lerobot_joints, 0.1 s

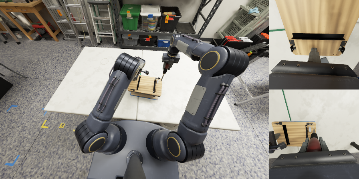R joints -11 43 -9 67 -15 72 10, 584 -196 280, 1 0 -100, -1 -100 0, 34. L joints -37 69 -34 71 2 53 99, 567 63 119, 4 20 -98, -98 18 0, 0. Torso joints 560. Base. Camera 43 6 798, 52 5 -85, 10 -100 0
{"right_j1.pos": -11.4, "right_j2.pos": 42.9, "right_j3.pos": -8.7, "right_j4.pos": 67.3, "right_j5.pos": -15.2, "right_j6.pos": 72.1, "right_j7.pos": 10.1, "right_grip.pos": 31, "left_j1.pos": -37.1, "left_j2.pos": 69.2, "left_j3.pos": -34.1, "left_j4.pos": 71.4, "left_j5.pos": 1.7, "left_j6.pos": 53.1, "left_j7.pos": 99.0, "left_grip.pos": 0, "t1.pos": 559.5, "forward.pos": 0.0, "left.pos": 0.0, "turn_left.pos": 0.0}

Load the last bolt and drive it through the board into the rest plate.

{"right_j1.pos": -11.4, "right_j2.pos": 42.9, "right_j3.pos": -8.7, "right_j4.pos": 67.2, "right_j5.pos": -15.2, "right_j6.pos": 72.2, "right_j7.pos": 10.1, "right_grip.pos": 0, "left_j1.pos": -37.1, "left_j2.pos": 69.2, "left_j3.pos": -34.1, "left_j4.pos": 71.4, "left_j5.pos": 1.7, "left_j6.pos": 53.0, "left_j7.pos": 99.1, "left_grip.pos": 0, "t1.pos": 559.7, "forward.pos": 0.0, "left.pos": 0.0, "turn_left.pos": 0.0}
